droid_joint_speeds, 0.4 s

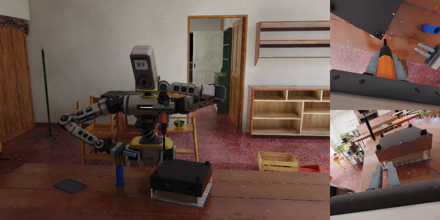R joints 48 67 -91 129 5 16 -131, 298 -42 142, 18 97 -14, 98 -19 -10, 13. L joints 116 42 -84 125 -61 97 87, 298 123 311, 0 0 -100, 2 -100 0, 27. Torso joints 376. Base. Camera 1741 261 702, -97 -9 -21, -9 100 -1

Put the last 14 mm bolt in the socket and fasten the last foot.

[1.19, 0.32, -0.83, 0.13, -1.16, 0.03, 1.92, 0.88, -0.08, 0.22, -0.03, 0.14, -0.09, 0.00, -0.11, 0.93, 0.014, 0.000, 0.000, 0.000]
